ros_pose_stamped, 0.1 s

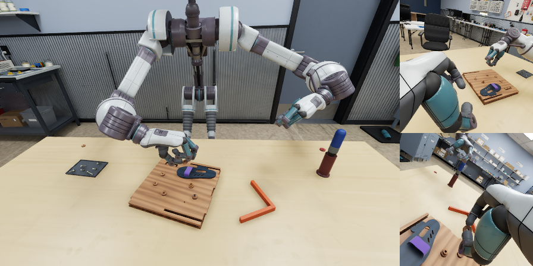R 764 25 141, -1 35 -94, 0 94 35, 4, tips 24 41 133, 27 75 135, 9 55 81. L 607 363 217, -16 -68 -71, -91 39 -17, 19, tips 24 -31 133, 26 -86 135, 9 -54 93. Base. Camera 1233 127 550, -85 -9 -52, -8 100 -3
right_pose: {position: {x: 0.7636, y: 0.0247, z: 0.1406}, orientation: {x: 0.002, y: -0.984, z: -0.179, w: 0.002}}
right_gripper: {position: 0.0037}
right_thumb: {thumb_x: 0.0242, thumb_y: 0.0411, thumb_z: 0.1333}
right_index: {index_x: 0.0265, index_y: 0.0751, index_z: 0.1352}
right_middle: {middle_x: 0.0087, middle_y: 0.0554, middle_z: 0.0808}
left_pose: {position: {x: 0.6066, y: 0.3625, z: 0.2172}, orientation: {x: 0.482, y: -0.790, z: 0.269, w: 0.266}}
left_gripper: {position: 0.0192}
left_thumb: {thumb_x: 0.0242, thumb_y: -0.0305, thumb_z: 0.1330}
left_index: {index_x: 0.0257, index_y: -0.0860, index_z: 0.1352}
left_middle: {middle_x: 0.0087, middle_y: -0.0544, middle_z: 0.0929}
base: {forward: 0.0000, left: 0.0000, turn_left: 0.000}

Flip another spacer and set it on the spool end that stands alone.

right_pose: {position: {x: 0.7658, y: 0.0308, z: 0.1128}, orientation: {x: 0.003, y: -0.995, z: -0.101, w: -0.002}}
right_gripper: {position: 0.0000}
right_thumb: {thumb_x: 0.0242, thumb_y: 0.0446, thumb_z: 0.1320}
right_index: {index_x: 0.0275, index_y: 0.0715, index_z: 0.1333}
right_middle: {middle_x: 0.0088, middle_y: 0.0558, middle_z: 0.0803}
left_pose: {position: {x: 0.5876, y: 0.4051, z: 0.1959}, orientation: {x: 0.474, y: -0.818, z: 0.229, w: 0.232}}
left_gripper: {position: 0.0194}
left_thumb: {thumb_x: 0.0243, thumb_y: -0.0304, thumb_z: 0.1330}
left_middle: {middle_x: 0.0080, middle_y: -0.0546, middle_z: 0.0928}
base: {forward: -0.0001, left: -0.0001, turn_left: 0.000}
